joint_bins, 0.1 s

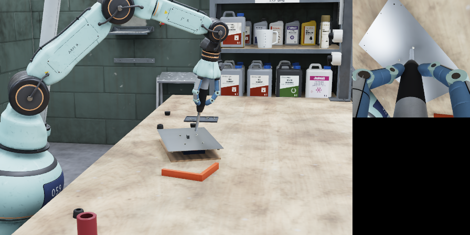R joints -31 31 68 5 77 84, 453 317 931, -19 9 -98, 55 -81 -18, 24, tips 0 -19 146, 17 10 146, -18 11 146. Torso joints 155. Base. Camera 685 -1395 1244, -18 96 -21, 98 18 -1

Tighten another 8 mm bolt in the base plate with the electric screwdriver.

132 134 120 134 135 124 16 128 128 128 128 128 128 128 128 128 128 128 128 128
